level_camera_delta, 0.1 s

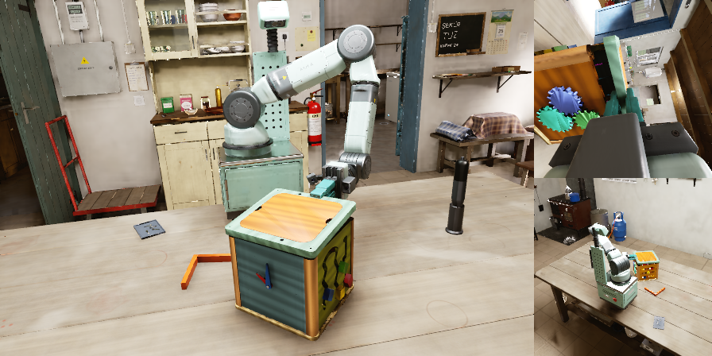R 97 324 773, -57 7 -82, -4 -100 -6, 14. Camera 536, -2 33 95, 100 6 0

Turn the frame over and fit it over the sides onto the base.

R500502500499500501486
